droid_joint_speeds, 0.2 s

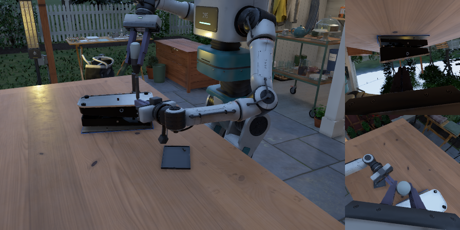R joints 106 1 -90 82 -93 67 -142, 506 162 1065, 35 37 -86, 72 -69 0, 37. L joints 20 37 -17 77 123 -75 91, 497 162 908, 18 -98 -12, 98 18 0, 3. Torso joints 362. Base. Camera 754 1157 1282, -34 -86 -38, -93 37 0

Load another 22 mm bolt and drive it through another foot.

[-0.03, 0.02, -0.03, 0.06, -0.04, -0.04, 0.04, 1.00, 0.00, 0.00, 0.00, 0.00, 0.00, 0.00, 0.00, 1.00, 0.000, 0.000, 0.000, 0.00]
